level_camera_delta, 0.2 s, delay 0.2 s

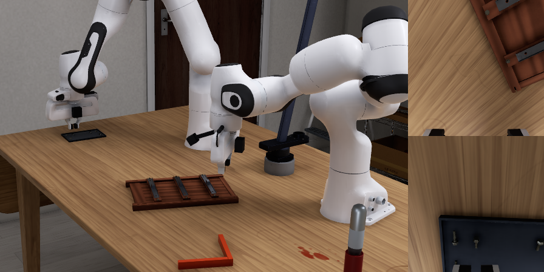R -485 729 2363, 0 100 0, 84 0 54, 8. L 67 631 1696, 0 100 -2, 25 2 97, 55. Camera 774, 0 31 95, 100 -2 0

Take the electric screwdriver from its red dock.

R500500500500500500501 L512481420500445500500
